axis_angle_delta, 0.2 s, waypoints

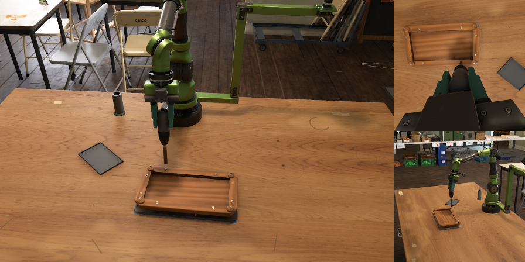R 378 -16 241, 24 2 -97, 11 -99 0, 34. Camera 1166 121 830, -79 -4 -61, -6 100 1

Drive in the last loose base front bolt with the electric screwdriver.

position: 0.0 -0.4 -0.2; rotation: -0.55 0.50 -0.67 0.1; gripper: 2.5
